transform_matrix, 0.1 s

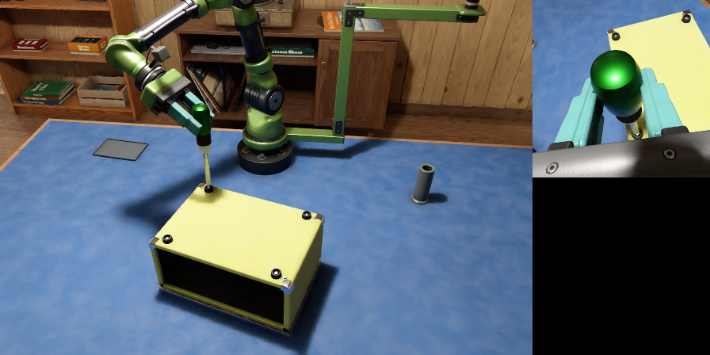R 345 -83 330, 29 79 -53, 94 -34 0, 37. Camera 1140 166 814, -78 -11 -61, -13 99 -1
matrix: 0.181 0.939 0.292 0.345 0.502 -0.344 0.794 -0.083 0.846 0.003 -0.533 0.330; gripper: 0.037

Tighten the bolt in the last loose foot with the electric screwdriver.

matrix: 0.181 0.939 0.292 0.345 0.500 -0.344 0.795 -0.083 0.847 0.002 -0.532 0.329; gripper: 0.000
